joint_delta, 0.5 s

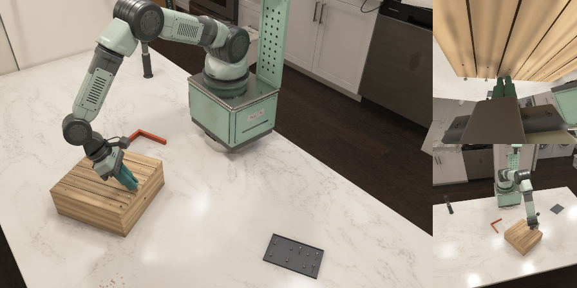R joints -8 57 -1 85 27 63 26, 463 121 125, -40 35 -85, -60 -80 -4, 6. Camera 762 914 913, -48 -62 -62, -79 61 0

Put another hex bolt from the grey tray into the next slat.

R500504500498500498499494
